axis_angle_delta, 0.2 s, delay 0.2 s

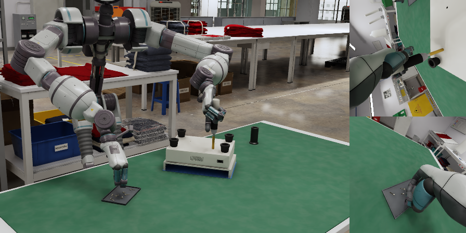R 889 -236 32, 1 5 -100, 99 -17 0, 0, tips 24 50 133, 28 66 135, 9 55 85. L 892 246 244, 73 51 -45, -50 85 16, 0, tips 83 -118 98, 31 -59 104, 7 -55 93. Base. Camera 2296 -789 715, -84 47 -26, 48 88 3

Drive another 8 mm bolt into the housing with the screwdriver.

right position: 0.0 0.0 0.0; gripper: 0.1; thumb: 0.0 0.1 0.0; index: 0.0 0.0 0.0; middle: 0.0 0.0 0.1
left position: 0.0 0.0 -0.4; rotation: 0.02 -0.95 0.32 0.4; thumb: -0.1 0.0 0.0; index: 0.0 0.0 -0.4; middle: 0.0 -0.1 -0.6
base: 0.0 0.0 0.0
